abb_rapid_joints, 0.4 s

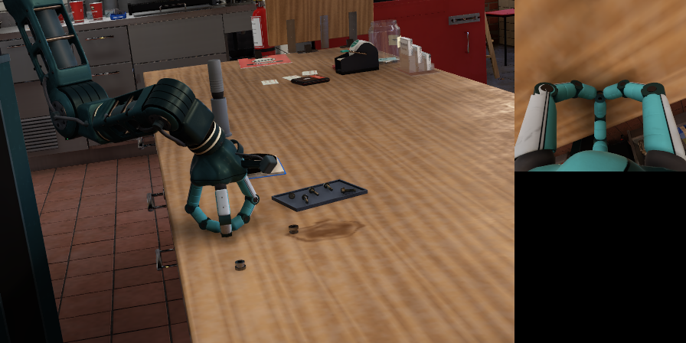R joints 25 17 86 40 -94 105, 479 -111 758, 0 0 -100, -56 -83 0, 13, tips 0 -15 136, 13 7 136, -13 7 135. Torso joints 647. Base. Camera 995 -1219 1194, -36 89 -27, 93 35 -11
MoveAbsJ [25.2,17.1,85.8,39.5,-94.3,104.9], vmax, fine, tool0;
g_MoveTo 12.8;
Set_thumb [0.0,-15.0,135.7];
Set_index [12.5,7.2,135.7];
Set_middle [-12.6,7.3,135.5];
Set_torso [646.7];
Set_base [0.0,0.0,0.0];

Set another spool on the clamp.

MoveAbsJ [22.6,16.1,97.1,39.8,-100.6,113.4], vmax, fine, tool0;
g_MoveTo 9.1;
Set_thumb [0.0,-14.3,135.6];
Set_index [11.0,5.7,134.6];
Set_middle [-11.0,5.5,134.7];
